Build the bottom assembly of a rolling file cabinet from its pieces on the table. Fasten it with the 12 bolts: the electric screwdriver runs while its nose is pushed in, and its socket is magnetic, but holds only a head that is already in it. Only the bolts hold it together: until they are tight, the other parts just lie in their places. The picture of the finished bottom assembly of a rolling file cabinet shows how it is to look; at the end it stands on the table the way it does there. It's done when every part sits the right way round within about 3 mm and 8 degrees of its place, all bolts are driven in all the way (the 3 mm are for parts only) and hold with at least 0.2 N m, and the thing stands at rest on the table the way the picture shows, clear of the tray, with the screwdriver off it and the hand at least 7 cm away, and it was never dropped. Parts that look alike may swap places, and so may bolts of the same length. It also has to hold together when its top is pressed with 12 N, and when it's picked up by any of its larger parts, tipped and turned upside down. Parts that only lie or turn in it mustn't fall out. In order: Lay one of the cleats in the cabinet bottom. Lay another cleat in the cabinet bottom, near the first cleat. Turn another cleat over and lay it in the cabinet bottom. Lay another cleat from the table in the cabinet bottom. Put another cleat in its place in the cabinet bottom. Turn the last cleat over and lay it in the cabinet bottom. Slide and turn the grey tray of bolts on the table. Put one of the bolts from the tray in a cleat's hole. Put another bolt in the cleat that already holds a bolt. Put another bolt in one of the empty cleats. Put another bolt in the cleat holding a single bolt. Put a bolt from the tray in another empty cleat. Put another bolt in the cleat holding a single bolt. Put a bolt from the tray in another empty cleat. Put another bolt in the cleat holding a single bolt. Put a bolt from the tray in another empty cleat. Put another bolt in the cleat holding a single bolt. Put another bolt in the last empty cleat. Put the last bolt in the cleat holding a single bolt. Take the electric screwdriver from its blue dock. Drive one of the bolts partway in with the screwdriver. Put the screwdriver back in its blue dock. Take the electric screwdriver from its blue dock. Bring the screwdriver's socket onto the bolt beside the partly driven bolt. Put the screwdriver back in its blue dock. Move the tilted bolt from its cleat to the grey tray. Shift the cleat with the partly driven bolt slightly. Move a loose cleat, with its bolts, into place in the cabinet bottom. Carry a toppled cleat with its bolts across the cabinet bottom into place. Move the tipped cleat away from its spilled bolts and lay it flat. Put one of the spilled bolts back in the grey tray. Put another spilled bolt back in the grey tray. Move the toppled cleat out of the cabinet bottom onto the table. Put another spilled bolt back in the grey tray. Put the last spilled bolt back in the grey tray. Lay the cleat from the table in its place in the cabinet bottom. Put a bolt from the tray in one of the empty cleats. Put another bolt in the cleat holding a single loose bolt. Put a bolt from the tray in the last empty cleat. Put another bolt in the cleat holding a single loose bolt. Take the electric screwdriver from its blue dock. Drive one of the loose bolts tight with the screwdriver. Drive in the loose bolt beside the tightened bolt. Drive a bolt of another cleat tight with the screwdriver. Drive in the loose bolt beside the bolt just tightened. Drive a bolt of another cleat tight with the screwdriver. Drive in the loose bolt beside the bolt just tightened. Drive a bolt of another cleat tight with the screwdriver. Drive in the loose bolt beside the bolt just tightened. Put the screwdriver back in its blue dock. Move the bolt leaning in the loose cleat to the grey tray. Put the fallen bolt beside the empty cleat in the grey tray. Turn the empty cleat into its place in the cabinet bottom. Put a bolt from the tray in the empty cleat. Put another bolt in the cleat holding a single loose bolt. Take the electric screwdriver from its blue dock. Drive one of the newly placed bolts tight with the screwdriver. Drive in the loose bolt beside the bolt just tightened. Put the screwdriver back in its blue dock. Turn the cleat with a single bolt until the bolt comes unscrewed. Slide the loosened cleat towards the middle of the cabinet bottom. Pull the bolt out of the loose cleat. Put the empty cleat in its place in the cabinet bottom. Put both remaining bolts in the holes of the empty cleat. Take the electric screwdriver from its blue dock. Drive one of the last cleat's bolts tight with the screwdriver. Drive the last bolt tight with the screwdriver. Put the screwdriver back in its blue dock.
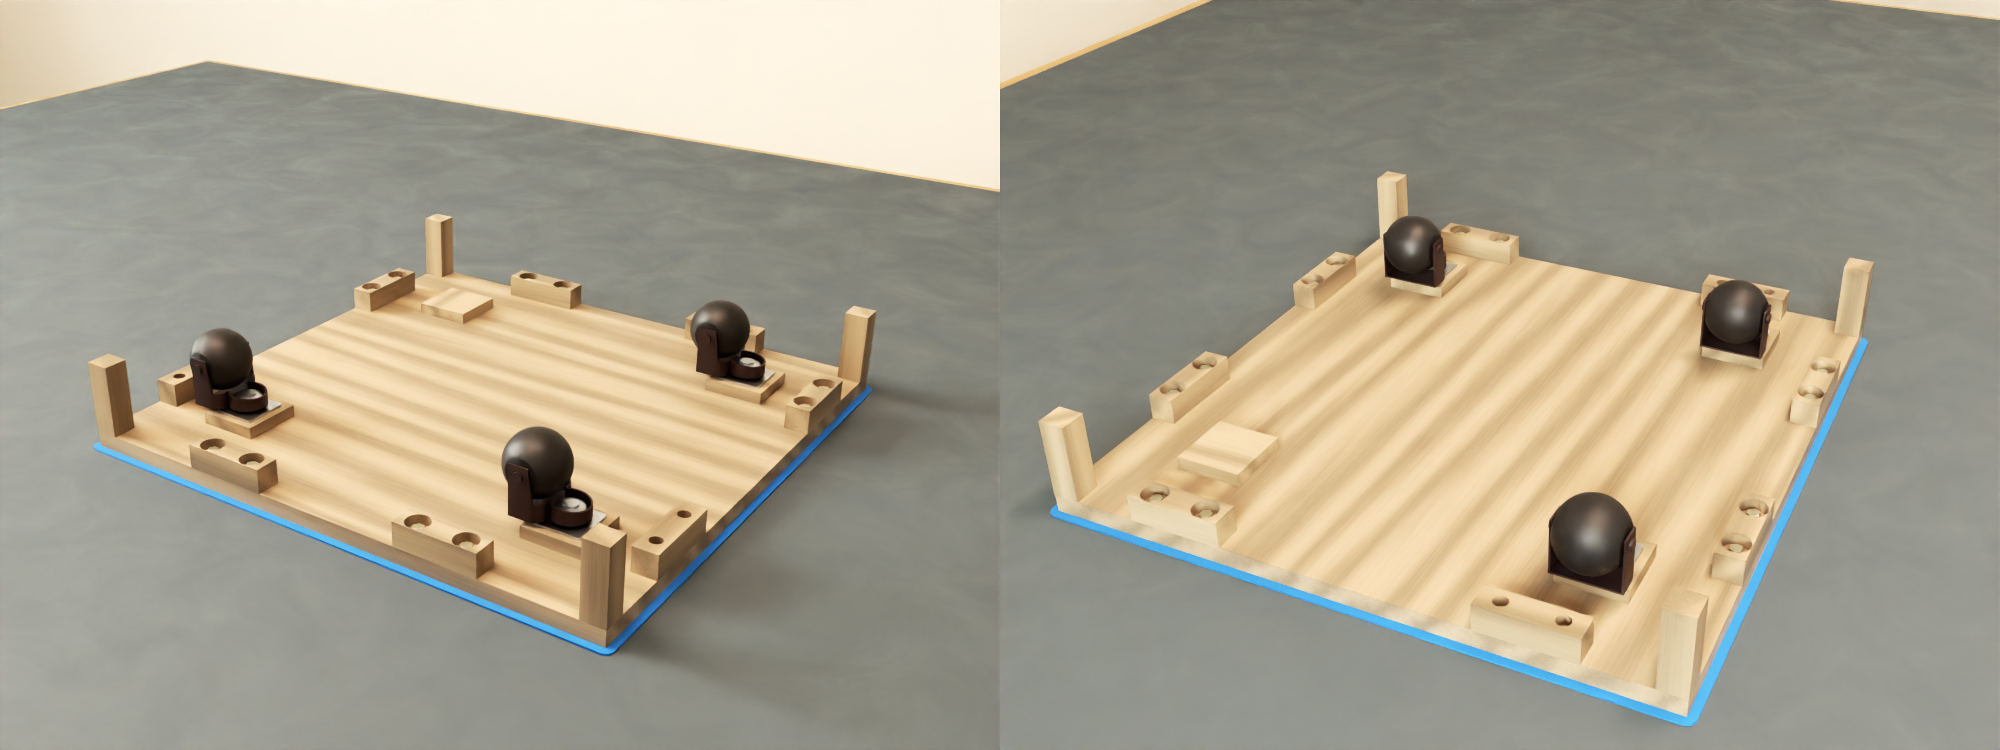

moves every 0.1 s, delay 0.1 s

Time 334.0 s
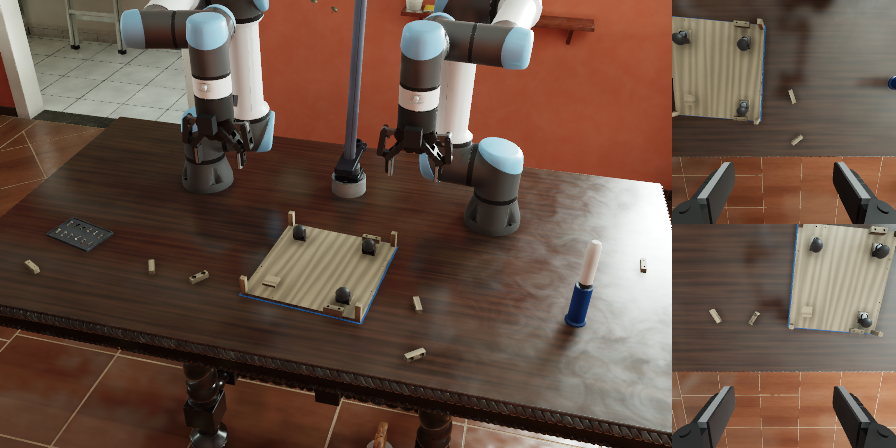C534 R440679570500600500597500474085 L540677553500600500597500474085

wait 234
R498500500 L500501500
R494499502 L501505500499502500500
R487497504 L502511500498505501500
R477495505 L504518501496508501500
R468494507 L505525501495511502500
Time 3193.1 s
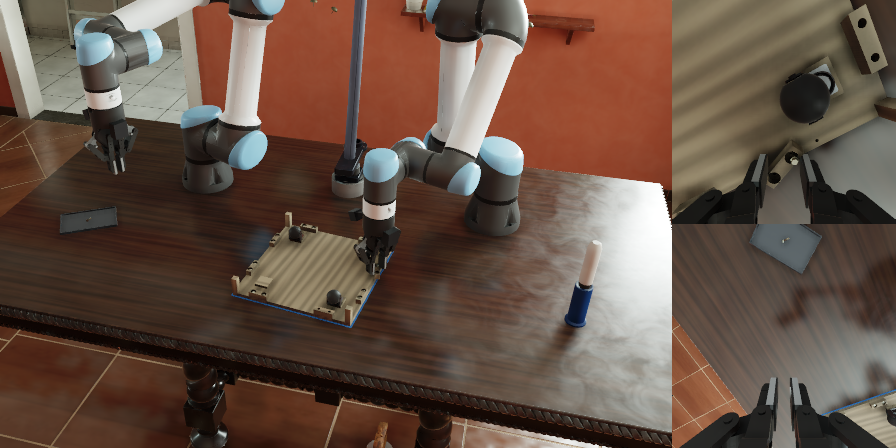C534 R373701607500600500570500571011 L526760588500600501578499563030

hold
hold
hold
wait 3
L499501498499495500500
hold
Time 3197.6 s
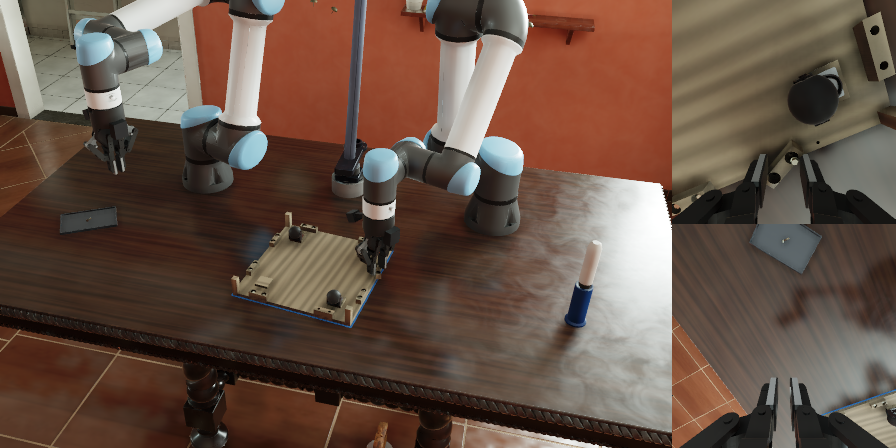C534 R373701607500600500570500571011 L527760588501600501572499569030

hold
hold
L499501499500494501500
hold
L499501499500494500500
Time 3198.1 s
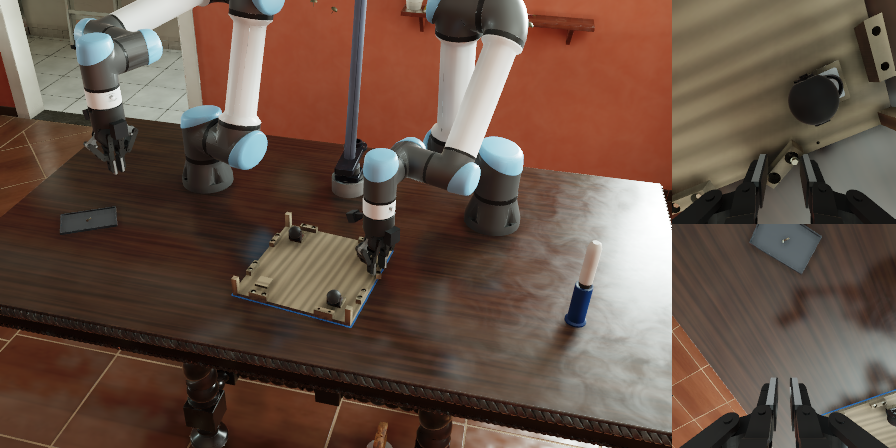C534 R373701607500600500570500571011 L527760588500600501571499570030

hold
L499501499499494500500
hold
hold
L499501499500494501500
hold
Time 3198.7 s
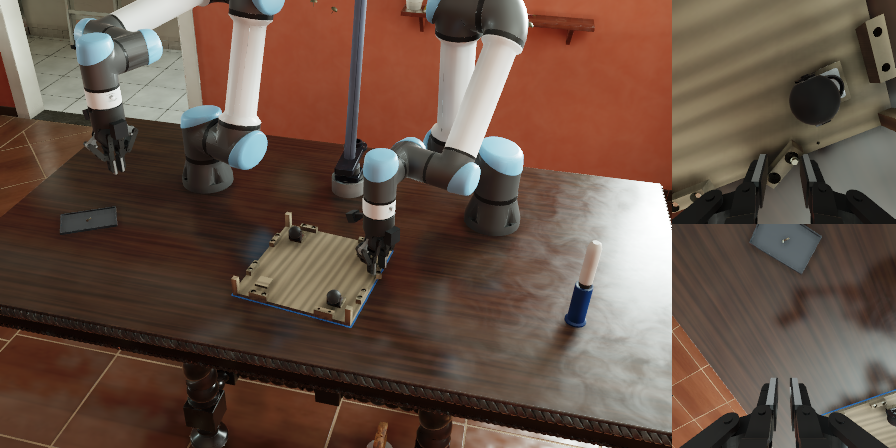C534 R373701607500600500570500571011 L527760588501600501571499571030

L500501499499494500500
hold
L500501499500494500500
hold
hold
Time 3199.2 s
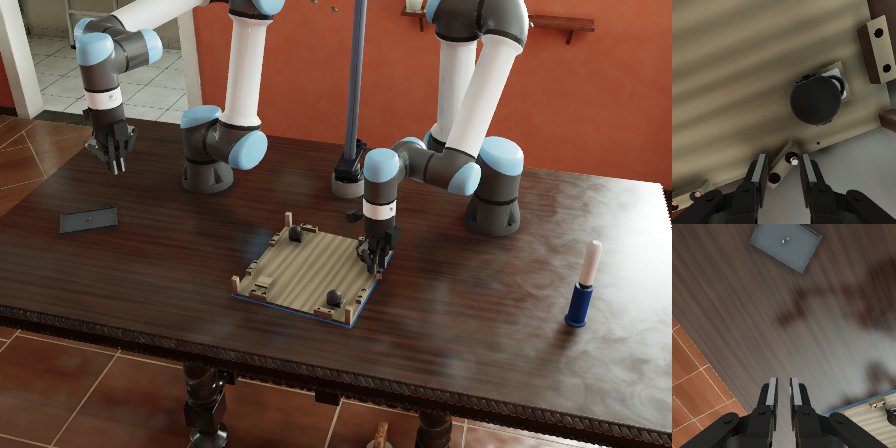C534 R373701607500600500570500571011 L527760588500600501570499572030

L500501499499494500500
hold
hold
L500501499500494500500
hold
hold
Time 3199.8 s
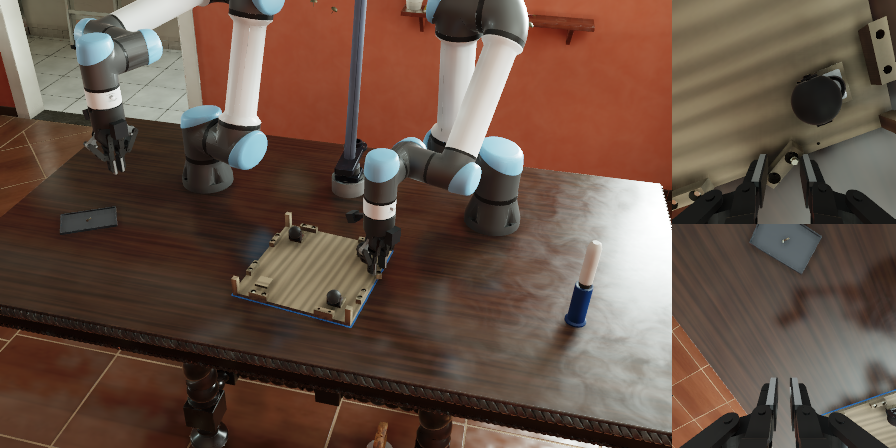C534 R373701607500600500570500571011 L527760588500600501569499573030

L499501500499494500500
hold
hold
L499501500500494500500
L500501499
hold
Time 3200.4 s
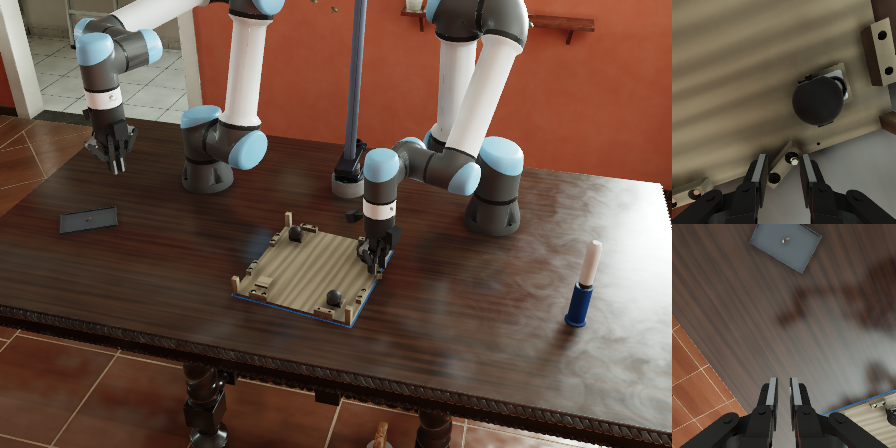C534 R373701607500600500570500571011 L527760588500600500568499573030

hold
L500501499500494500500
hold
hold
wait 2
L500501499499494500500
